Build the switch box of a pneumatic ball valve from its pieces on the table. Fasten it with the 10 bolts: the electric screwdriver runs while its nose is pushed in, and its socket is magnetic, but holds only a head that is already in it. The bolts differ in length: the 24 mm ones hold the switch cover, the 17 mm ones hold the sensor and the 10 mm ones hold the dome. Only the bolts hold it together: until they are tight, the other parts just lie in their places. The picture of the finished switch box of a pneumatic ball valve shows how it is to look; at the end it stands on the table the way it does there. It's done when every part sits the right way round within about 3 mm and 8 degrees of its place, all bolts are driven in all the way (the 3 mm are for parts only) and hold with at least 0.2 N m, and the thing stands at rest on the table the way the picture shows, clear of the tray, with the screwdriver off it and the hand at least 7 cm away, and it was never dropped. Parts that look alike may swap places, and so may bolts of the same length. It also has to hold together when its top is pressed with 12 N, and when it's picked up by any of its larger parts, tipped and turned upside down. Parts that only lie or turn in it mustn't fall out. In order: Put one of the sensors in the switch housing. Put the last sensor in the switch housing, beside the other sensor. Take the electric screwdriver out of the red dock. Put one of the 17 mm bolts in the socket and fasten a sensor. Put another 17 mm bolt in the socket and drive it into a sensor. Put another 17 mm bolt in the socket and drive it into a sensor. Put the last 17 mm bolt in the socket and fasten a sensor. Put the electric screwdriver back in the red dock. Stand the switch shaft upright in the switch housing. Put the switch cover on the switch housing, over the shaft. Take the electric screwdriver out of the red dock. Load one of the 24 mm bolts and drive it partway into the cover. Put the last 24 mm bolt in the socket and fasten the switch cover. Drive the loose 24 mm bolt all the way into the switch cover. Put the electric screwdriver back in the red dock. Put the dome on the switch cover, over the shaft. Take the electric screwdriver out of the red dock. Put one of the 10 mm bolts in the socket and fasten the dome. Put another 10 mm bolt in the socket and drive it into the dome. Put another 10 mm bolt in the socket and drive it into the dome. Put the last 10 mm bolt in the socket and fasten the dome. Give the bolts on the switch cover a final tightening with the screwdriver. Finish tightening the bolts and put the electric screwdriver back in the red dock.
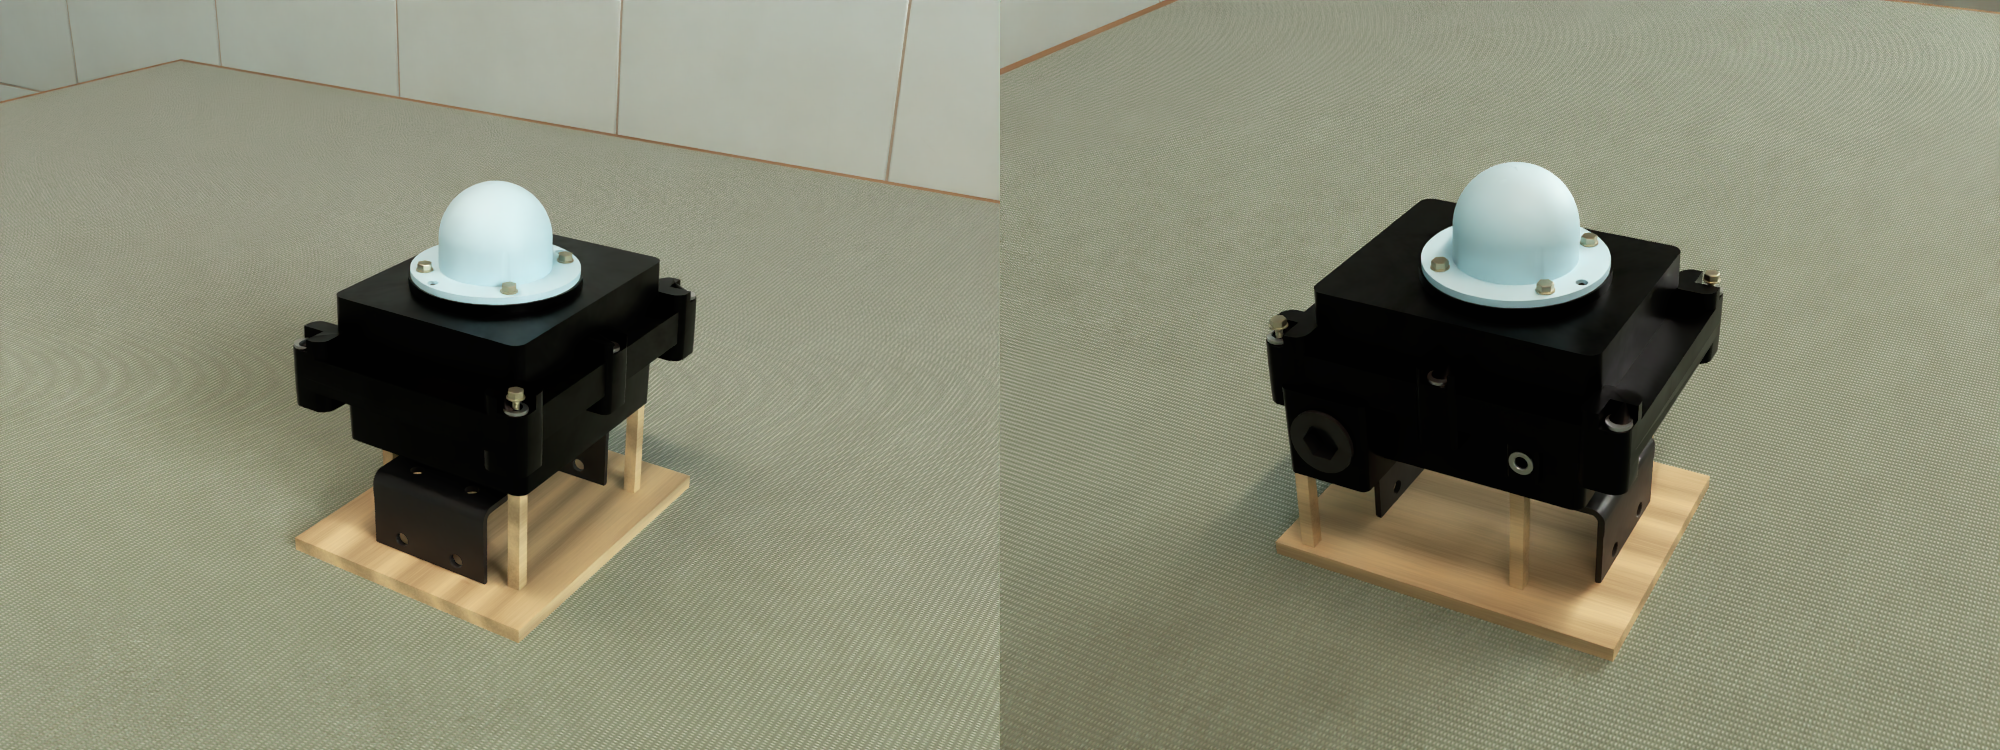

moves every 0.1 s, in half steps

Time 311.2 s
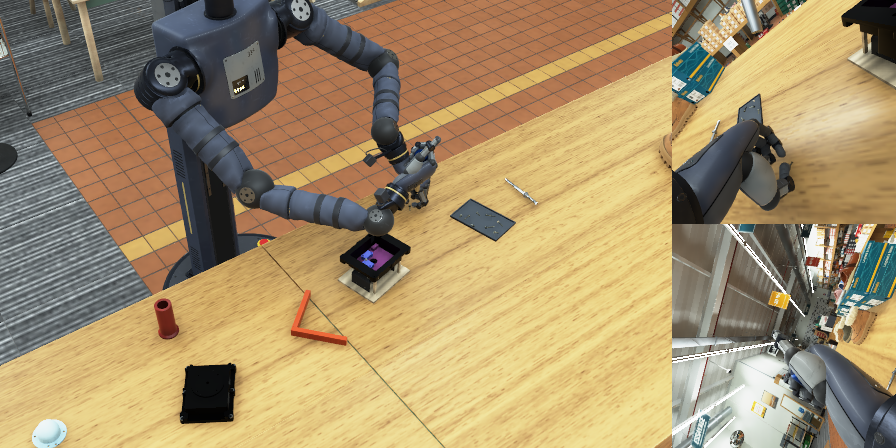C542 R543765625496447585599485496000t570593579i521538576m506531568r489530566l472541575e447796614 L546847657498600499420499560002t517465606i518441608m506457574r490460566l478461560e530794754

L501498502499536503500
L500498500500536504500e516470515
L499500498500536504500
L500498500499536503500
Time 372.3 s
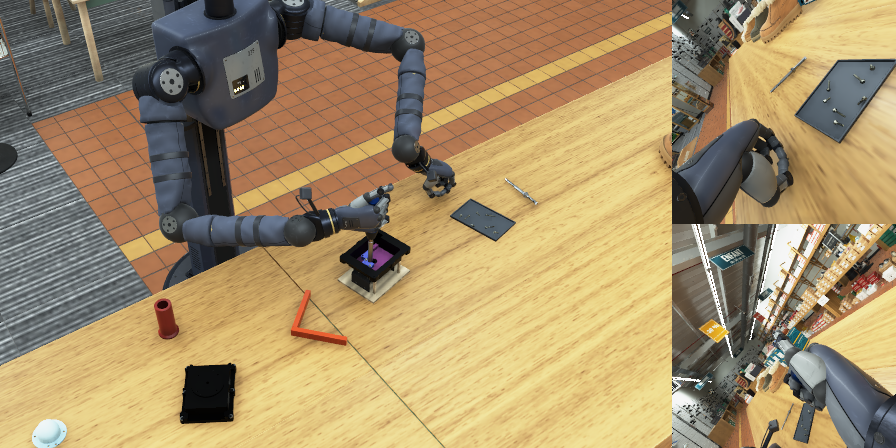C542 R524785599560490579578489439000t569593579i521537575m505530566r489529565l472540574e402810599 L567850670503600502411503456000t518459605i519446607m506455563r490457556l478458551e545766730

hold
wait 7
L500500500
L500506500
L500512500
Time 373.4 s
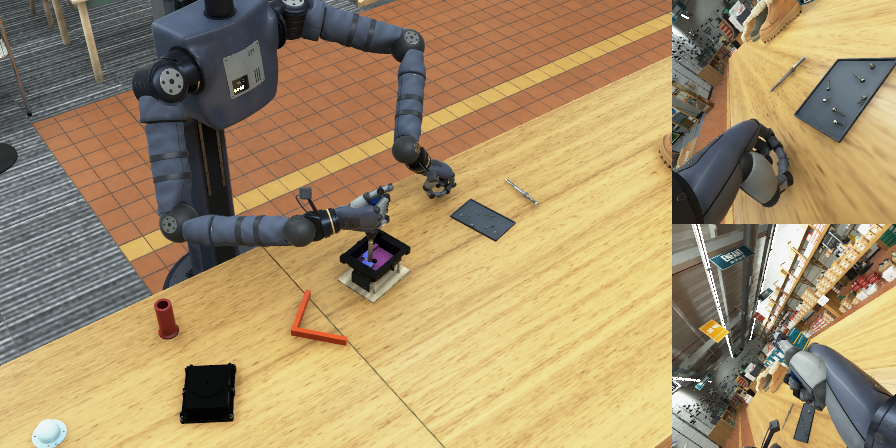C542 R524785599560490579578489439000t569593579i521537575m505530566r489529565l472540574e402810599 L568851670503600502411503455000t518459605i519446607m506455563r490457556l478458551e545766730

L500512500
L502508499t501497498i501503499
L502504499t500499499i500501499
Lt500501500i500499500
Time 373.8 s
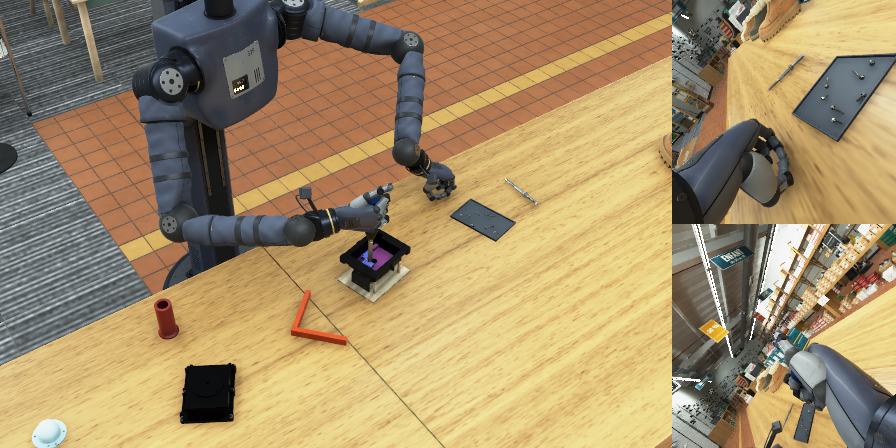C542 R524785599560490579578489439000t569593579i521537575m505530566r489529565l472540574e402810599 L568853670503600502411503455000t518460605i519446607m506455563r490457556l478458551e544767729

Lt500502500i500498500
Li500498500
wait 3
Lt500502500i499497501
Li499496501
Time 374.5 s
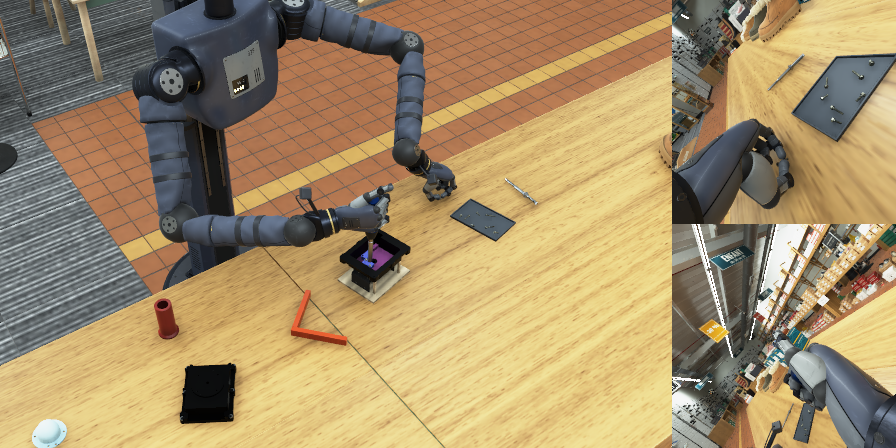C542 R524785599560490579578489439000t569593579i521537575m505530566r489529565l472540574e402810599 L568853670503600502410503456000t518462605i519444607m506455563r490457556l478458551e544767729

hold
hold
hold
L500492500
L500482500
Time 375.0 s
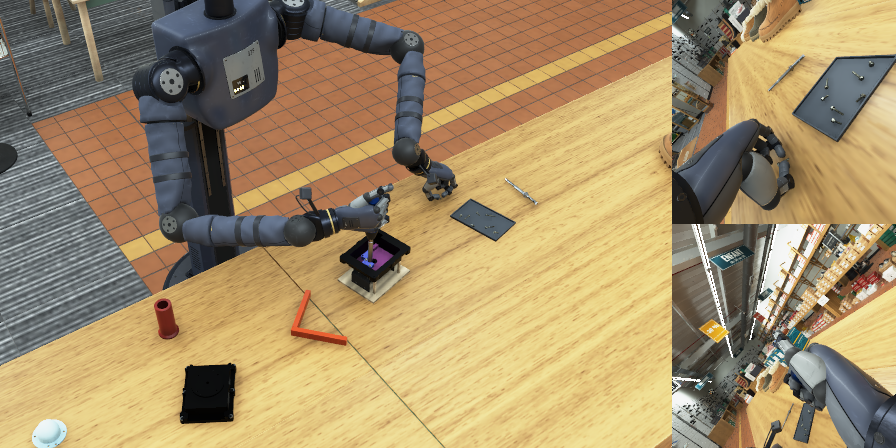C542 R524785599560490579578489439000t569593579i521537575m505530566r489529565l472540574e402810599 L568852670503600502410503456000t518463605i518441607m506455563r490457556l478458551e544767729

Lt500501500m500501504r500502502l500501501
L500494500t500502501m500500506r500502506l501502505
Lm500500506r500500505l500501504
Lm500500503r500501503l500501503
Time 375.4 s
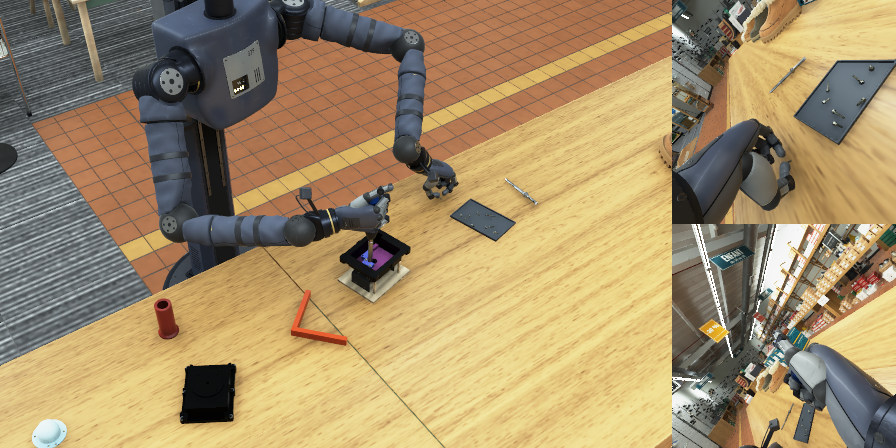C542 R524785599560490579578489439000t569593579i521537575m505530566r489529565l472540574e402810599 L568850670503600502410503456002t518465606i518441608m506456569r490459561l478460555e545766730

Lm500500502r500500502l501502503
Lt499500500m500500502l501502503
Lm500500502r500500502
Lm500500502r500500502
Lm500500502l500499501
Lm500500502r500500502
Lm500500502l500499501
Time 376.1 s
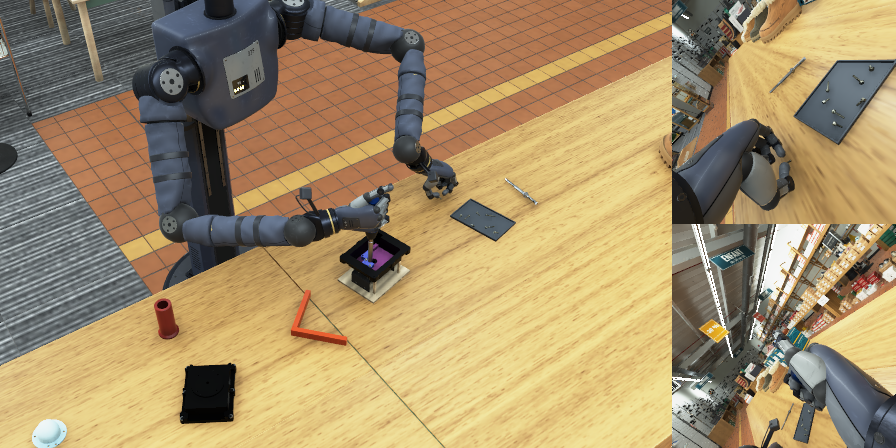C542 R524785599560490579578489439000t569593579i521537575m505530566r489529565l472540574e402810599 L568850670503600502411503456002t517465606i518441608m506456572r490459565l479461559e545766730

Lm500500502r500500502l500500501
hold
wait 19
L502492499500504500500
L505484496498508501500
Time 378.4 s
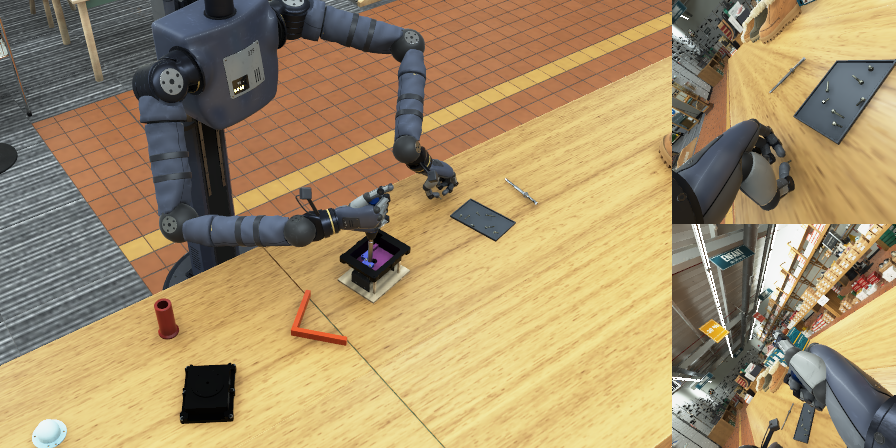C542 R524785599560490579578489439000t569593579i521537575m505530566r489529565l472540574e402810599 L568850670503600502410503457001t517465606i518441608m506456574r490459566l479461560e545766730

L509484491498518501500
L516490486498530501500e506482513
L519492484496536502500
L517492485497536504500
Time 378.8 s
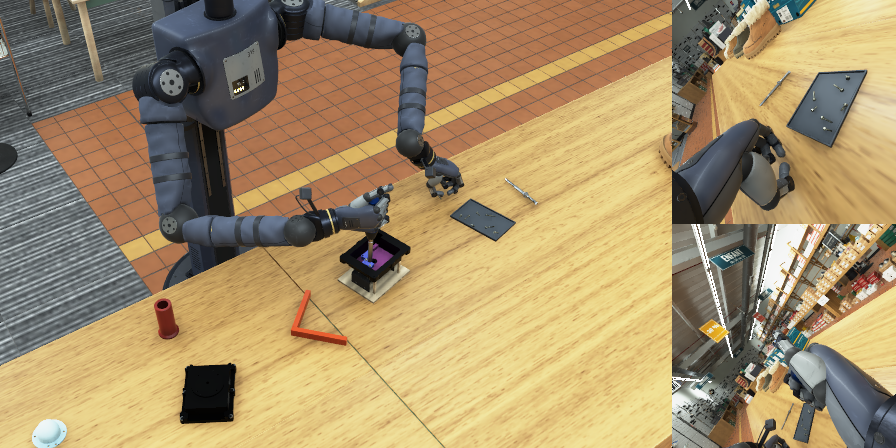C542 R524785599560490579578489439000t569593579i521537575m505530566r489529565l472540574e402810599 L571847667502600499403502475001t517465606i518441608m506456574r490459566l479461560e546763733

L517492485497536504500
L516494488496538502500
L516494488496538502500
L516492488496538502500e502484519
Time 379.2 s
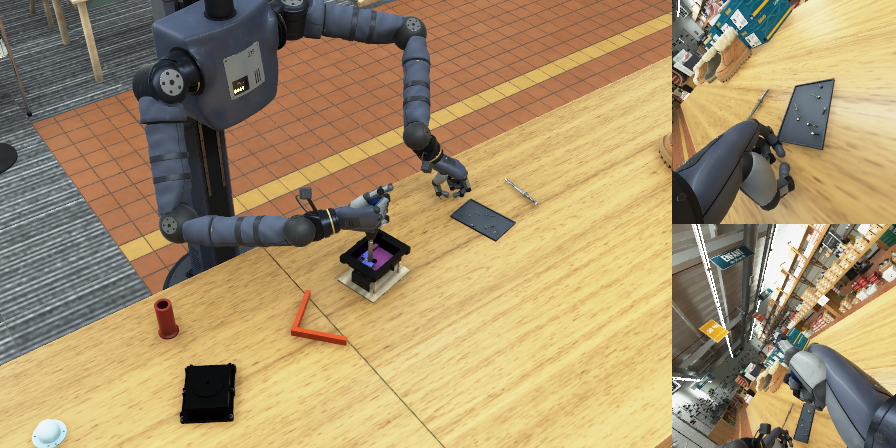C542 R524785599560490579578489439000t569593579i521537575m505530566r489529565l472540574e402810599 L575846664499600498400499503001t517465606i518441608m506456574r490459566l479461560e546761738

L516492488496538502500
L515494489497536504500
L513496490499536503500
L515494489496538502500
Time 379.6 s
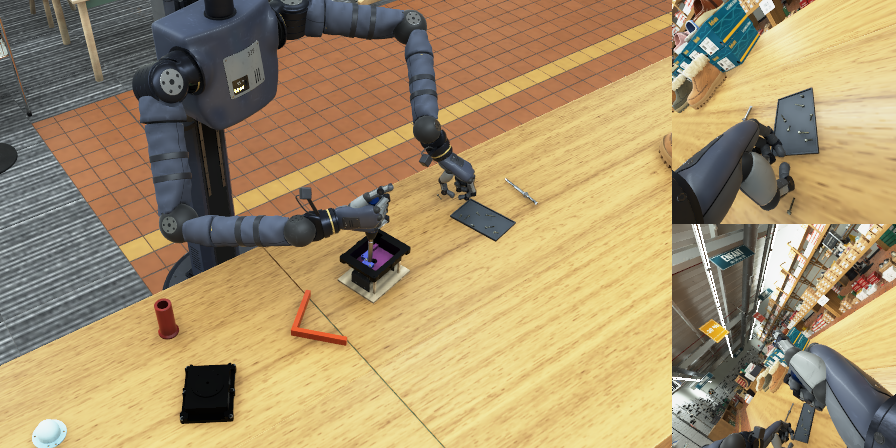C542 R524785599560490579578489439000t569593579i521537575m505530566r489529565l472540574e402810599 L578845661496600497405497531001t517465606i518441608m506456574r490459566l479461560e547758741

L515494489496538502500
L515494489496536502500e502484504
L515494489497536504500
L514494487497538504500
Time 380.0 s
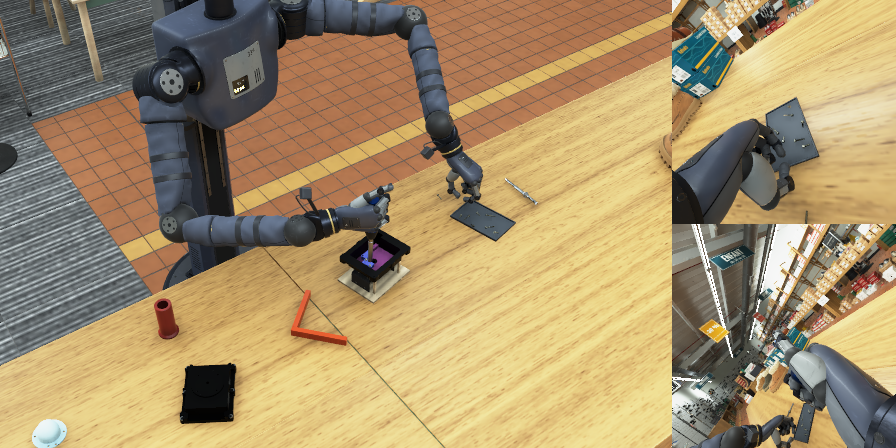C542 R524785599560490579578489439000t569593579i521537575m505530566r489529565l472540574e402810599 L581844658493600496418497556001t517465606i518441608m506456574r490459566l479461560e547755742

L514494487497538504500
L513492490496538502500
L505494497498538501500
L495496504498538501500
